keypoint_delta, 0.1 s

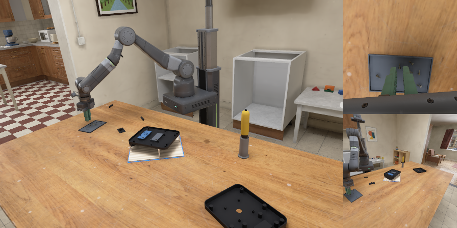R -561 577 1342, -9 100 3, 31 0 95, 11. Base. Camera 630, -3 40 92, 100 8 0

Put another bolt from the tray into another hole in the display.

R502506498
